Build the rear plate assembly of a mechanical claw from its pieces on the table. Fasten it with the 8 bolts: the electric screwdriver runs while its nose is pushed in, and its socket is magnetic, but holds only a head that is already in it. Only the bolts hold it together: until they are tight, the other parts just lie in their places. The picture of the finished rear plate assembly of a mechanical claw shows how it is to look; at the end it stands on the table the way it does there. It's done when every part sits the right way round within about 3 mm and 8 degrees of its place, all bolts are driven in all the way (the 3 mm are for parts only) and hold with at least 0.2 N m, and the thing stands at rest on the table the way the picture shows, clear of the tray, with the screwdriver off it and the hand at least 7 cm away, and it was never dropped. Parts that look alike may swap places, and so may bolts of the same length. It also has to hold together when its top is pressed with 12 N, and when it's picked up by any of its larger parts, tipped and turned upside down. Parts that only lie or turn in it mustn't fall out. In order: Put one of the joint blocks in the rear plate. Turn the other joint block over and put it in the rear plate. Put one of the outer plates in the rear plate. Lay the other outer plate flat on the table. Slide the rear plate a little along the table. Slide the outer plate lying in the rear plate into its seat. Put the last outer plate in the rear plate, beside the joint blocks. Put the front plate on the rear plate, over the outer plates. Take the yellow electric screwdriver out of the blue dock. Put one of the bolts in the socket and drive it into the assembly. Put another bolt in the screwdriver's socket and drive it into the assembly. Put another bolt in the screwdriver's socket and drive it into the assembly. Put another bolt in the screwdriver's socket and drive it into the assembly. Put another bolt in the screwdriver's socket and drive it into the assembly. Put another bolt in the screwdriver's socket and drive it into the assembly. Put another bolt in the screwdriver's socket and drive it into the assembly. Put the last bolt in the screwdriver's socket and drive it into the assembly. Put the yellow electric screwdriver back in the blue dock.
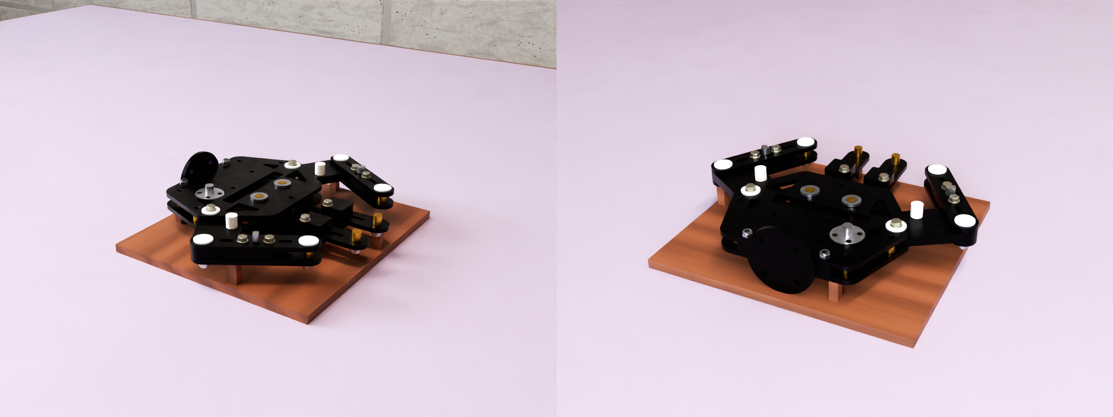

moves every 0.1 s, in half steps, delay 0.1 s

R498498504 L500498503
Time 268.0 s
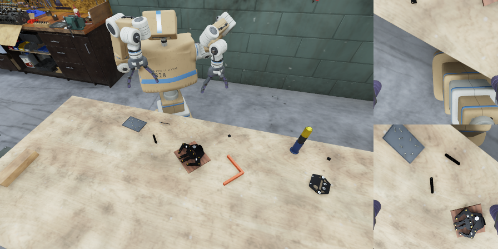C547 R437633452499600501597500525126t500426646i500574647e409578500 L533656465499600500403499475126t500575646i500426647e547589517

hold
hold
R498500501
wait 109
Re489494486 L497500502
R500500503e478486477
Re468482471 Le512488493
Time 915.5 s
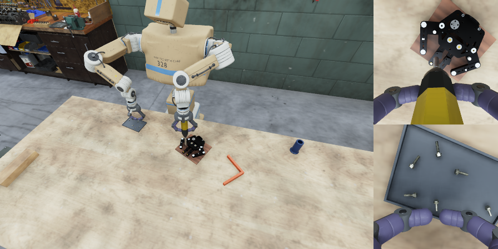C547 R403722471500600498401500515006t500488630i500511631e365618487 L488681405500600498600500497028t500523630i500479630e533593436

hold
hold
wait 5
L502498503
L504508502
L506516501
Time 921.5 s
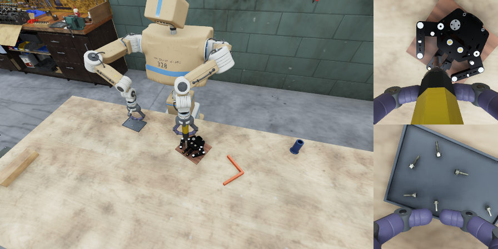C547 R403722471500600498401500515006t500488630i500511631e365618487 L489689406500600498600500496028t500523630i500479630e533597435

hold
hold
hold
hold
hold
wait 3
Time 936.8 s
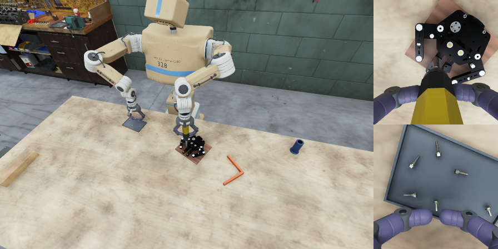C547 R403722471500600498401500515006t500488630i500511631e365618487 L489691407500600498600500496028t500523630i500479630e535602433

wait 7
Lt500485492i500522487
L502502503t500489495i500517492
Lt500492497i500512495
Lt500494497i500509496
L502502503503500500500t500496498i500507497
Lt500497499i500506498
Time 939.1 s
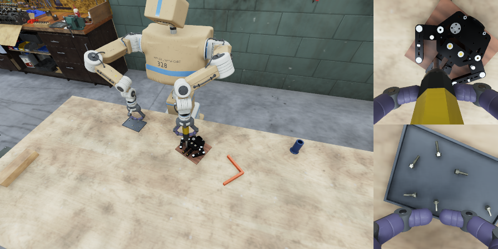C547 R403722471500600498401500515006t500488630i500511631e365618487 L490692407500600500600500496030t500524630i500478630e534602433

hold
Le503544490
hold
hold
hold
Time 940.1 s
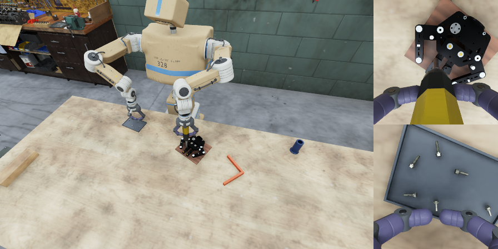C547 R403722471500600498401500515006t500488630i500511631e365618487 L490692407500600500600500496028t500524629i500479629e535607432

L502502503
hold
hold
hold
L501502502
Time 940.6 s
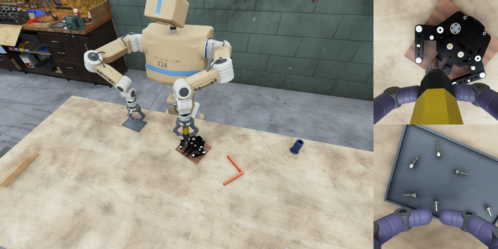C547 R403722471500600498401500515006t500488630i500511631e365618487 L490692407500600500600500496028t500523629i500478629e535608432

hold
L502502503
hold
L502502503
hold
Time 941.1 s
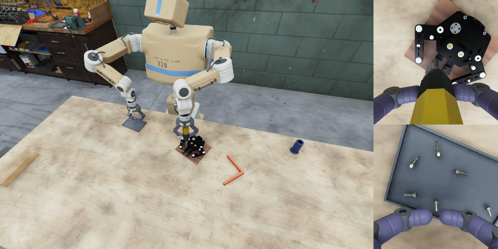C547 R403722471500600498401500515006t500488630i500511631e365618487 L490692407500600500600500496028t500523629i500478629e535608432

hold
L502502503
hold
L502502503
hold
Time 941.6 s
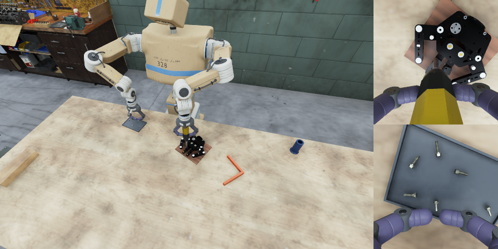C547 R403722471500600498401500515006t500488630i500511631e365618487 L490692407500600500600500496028t500523629i500478629e535608432

L502502503
hold
hold
Le498538497
hold
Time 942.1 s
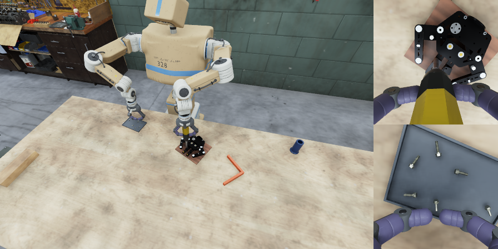C547 R403722471500600498401500515006t500488630i500511631e365618487 L490692407500600500600500496028t500523629i500478629e535608432

hold
hold
hold
hold
L502504503
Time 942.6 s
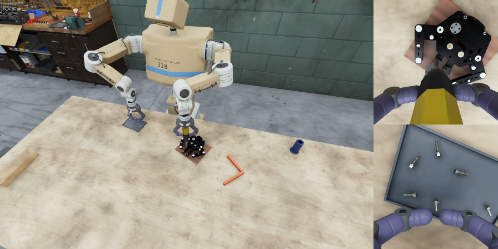C547 R403722471500600498401500515006t500488630i500511631e365618487 L490692407500600500600500496028t500523629i500478629e536612432

hold
hold
hold
hold
hold
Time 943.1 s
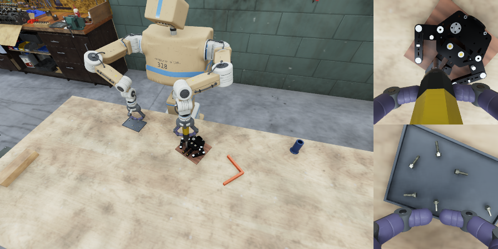C547 R403722471500600498401500515006t500488630i500511631e365618487 L490693407500600500600500496028t500523629i500478629e536612432

hold
hold
hold
hold
hold
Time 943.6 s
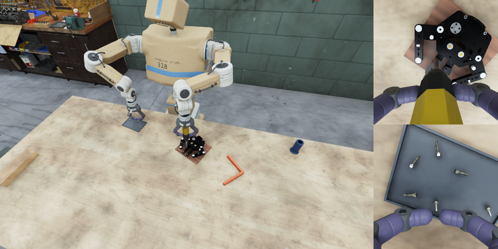C547 R403722471500600498401500515006t500488630i500511631e365618487 L490693407500600500600500496028t500523629i500478629e536612432

hold
hold
hold
hold
hold
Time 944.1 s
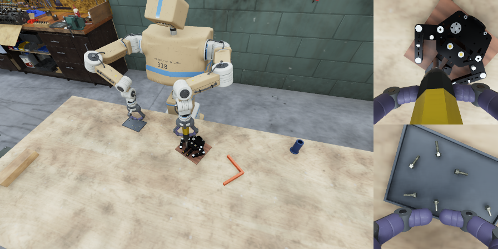C547 R403722471500600498401500515006t500488630i500511631e365618487 L490693407500600500600500497028t500523629i500478629e536612432

hold
L501504504
hold
L502502503
hold
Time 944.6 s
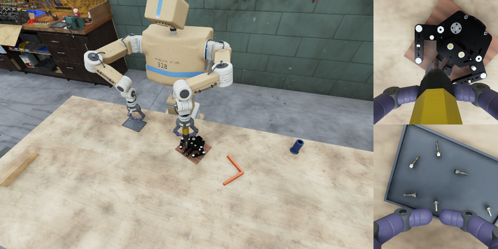C547 R403722471500600498401500515006t500488630i500511631e365618487 L489693407500600500600500496028t500523629i500478629e535613432

hold
hold
L502504503
hold
hold
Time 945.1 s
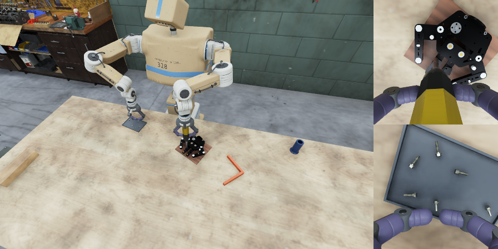C547 R403722471500600498401500515006t500488630i500511631e365618487 L490693406500600500600500496028t500523629i500478629e535613432

hold
hold
hold
hold
hold
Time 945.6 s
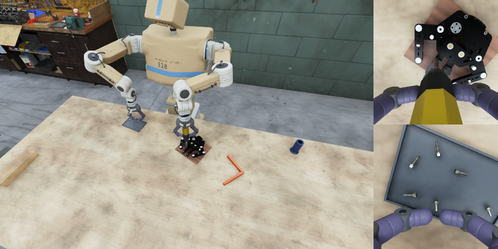C547 R403722471500600498401500515006t500488630i500511631e365618487 L490693406500600500600500496028t500523629i500478629e535613432

hold
hold
hold
hold
hold
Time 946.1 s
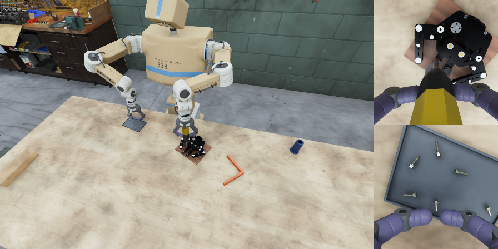C547 R403722471500600498401500515006t500488630i500511631e365618487 L489693406500600500600500496028t500523629i500478629e535613432

hold
hold
hold
hold
hold
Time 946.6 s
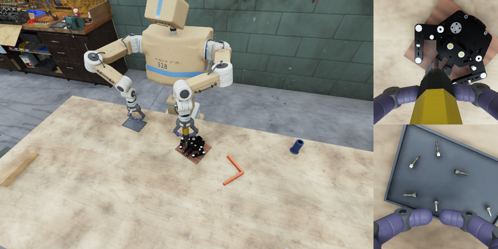C547 R403722471500600498401500515006t500488630i500511631e365618487 L490693406500600500600500496028t500523629i500478629e535613432

hold
hold
hold
hold
hold
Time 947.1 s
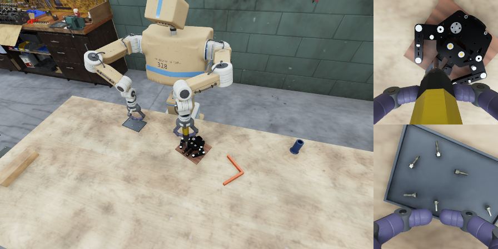C547 R403722471500600498401500515006t500488630i500511631e365618487 L490693406500600500600500496028t500523629i500478629e535613432

hold
hold
hold
hold
hold
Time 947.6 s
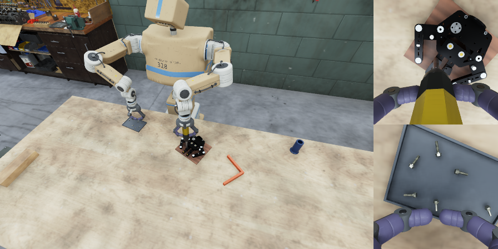C547 R403722471500600498401500515006t500488630i500511631e365618487 L490693406500600500600500496028t500523629i500478629e535613432

L502498503
L501494504
L504492505501500502500
L508492504500500507500e519492498
L517494502501500514500i500524486e549490498
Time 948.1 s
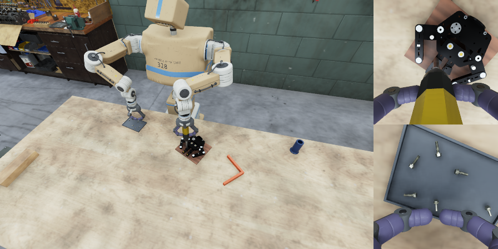C547 R403722471500600499401500515006t500488630i500511631e365619487 L490692407500600500600500496028t500523629i500478630e536612432

L528496501501500524500t500484492e580494500
L537500502501500532500
L536500501501500534500
L533502500501500532500
R500498503 L530502500502500529500
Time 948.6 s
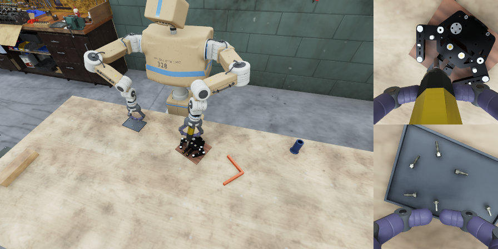C547 R403722471500600498401500515006t500488630i500511631e365618487 L496693407475597501597525497028t500523630i500478630e562615433

L523500500501500522500
L516496501501500514500
L510492503500500510500
L505488504
L502486503
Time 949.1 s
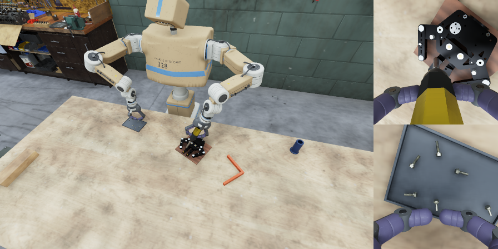C547 R403722471500600499401500515006t500488630i500511631e365618487 L500693406461592501592539497028t500523630i500479630e572618437

L501482502
L501482502
hold
hold
hold
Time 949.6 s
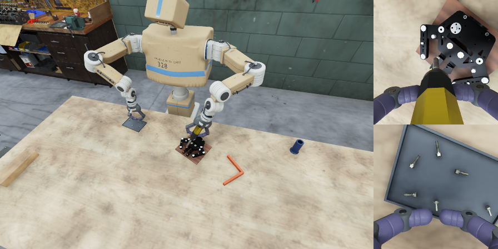C547 R403722471500600499401500515006t500488630i500511631e365618487 L501691406461592501592539497028t500523630i500479630e573617437

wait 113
R498508501
R498518501
R498520504
R498514504
R500508503
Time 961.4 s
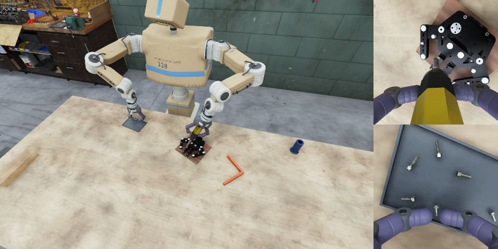C547 R403726471500600499401500515006t500488630i500511631e365621487 L501691406461592501592539497028t500523630i500479630e573617437

hold
hold
R500498503
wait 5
R500498503
hold
R500500503
hold
R500500503
hold
hold
hold
Rt500499501e495514504
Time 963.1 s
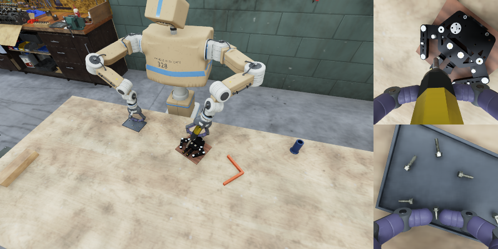C547 R403727471500600498401500515006t500488630i500511630e365622487 L501691406461592501592539497028t500523630i500479630e573617437

Ri500500501
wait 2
Ri500501501
hold
R500502503i500500501
Rt500502499i500497499
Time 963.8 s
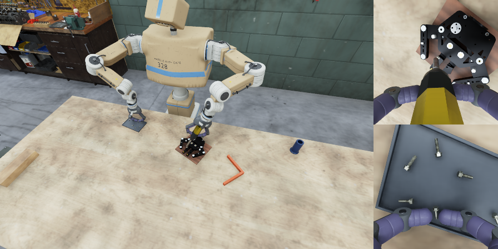C547 R403727471500600498401500515006t500488630i500511630e364623487 L501691406461592501592539497028t500523630i500479630e573617437

Rt500504498i500494497
Rt500504498i500493497
Rt500503499
Rt500499502i500503502
R500500503t500498502i500502502
Rt500500501i500499500
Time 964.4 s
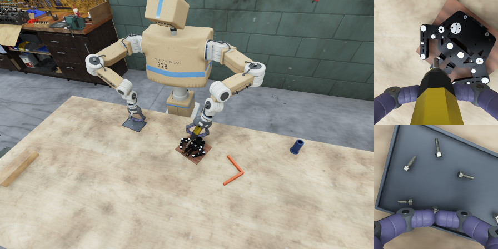C547 R403727471500600499401500515000t500491628i500506628e364624487 L501691406461592501592539497028t500523630i500479630e573617437

R500502503t500501500i500497499
hold
Ri500497499
hold
hold
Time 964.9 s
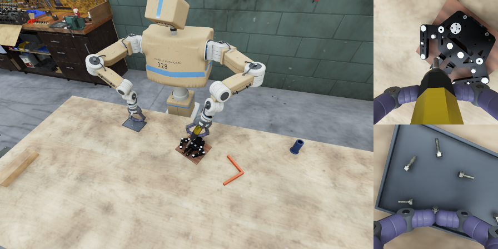C547 R403727471500600498401500515000t500492628i500506629e364624487 L501691406461592501592539497028t500523630i500479630e573617437

Rt500502500i500496499 Li500524486
Ri500495498
hold
Rt500502499
hold
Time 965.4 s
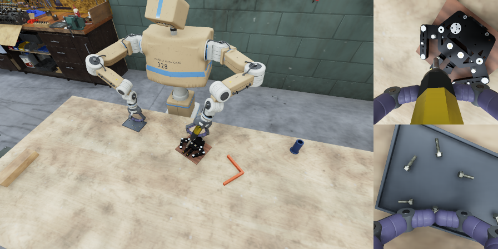C547 R403727471500600498401500515000t500492628i500506629e364624487 L501691406461592501592539497028t500523630i500479630e573617437

hold
Re485546516
hold
hold
hold
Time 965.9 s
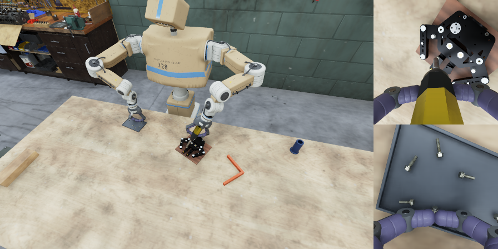C547 R403727471500600498401500515000t500491628i500506628e362629489 L501691406461592501592539497028t500523630i500479630e573618437

hold
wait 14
R498500501
R498496501
R498492501
R500488503t500503499
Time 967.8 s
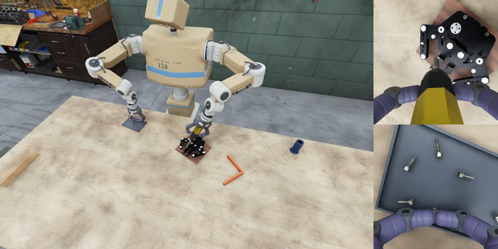C547 R403727471500600499401500515000t500491628i500505629e362629489 L501691406461592501592539497028t500523630i500479630e573618437

R500484503500512500500
R498484501500530500500t500503499i500495498
R497488500500556500500
R496492498500580500500
R493494498500594500500t500504498i500494497 Lt500484491
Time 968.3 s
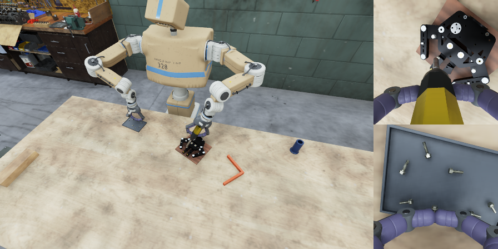C547 R403724471500600498410500543000t500492629i500505630e361628490 L501691406461592501592539497028t500523630i500479630e573618437

R492496499500598500500
R494496499500600500500
R496498498500600500500
R494498499500596500500e500504503
R494496499500598500500e502490499
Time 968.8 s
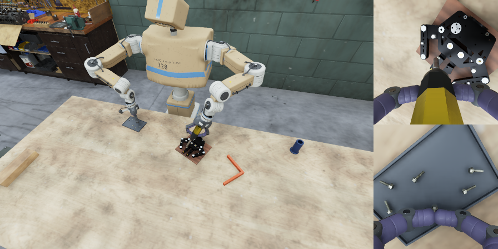C547 R401724471499600500477500597000t500492629i500505630e359631492 L501691406461592501592539497028t500523630i500479630e573617437

R494496499500598500500
R494496499500596500500e498500501
R494496499500596500500 L493482508
R493496498500598500500e498496501 L481464514
R492498499500598500500e499492498 L463458530501500504500
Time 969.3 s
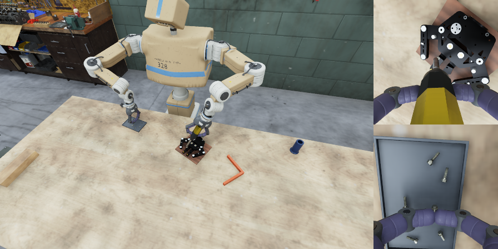C547 R400723470499600501553500585000t500492629i500505630e359630493 L500690407461592501592539497028t500523630i500479630e573617437

R492498499500596500500 L450462547500500513500
R494498499500598500500 L443482560501500522500
R496496498500598500500e500504503 L442500566500500527500e518530507
R496496498500598500500e503492498 L443516568502500529500
R496496498500598500500 L443520570501500532500
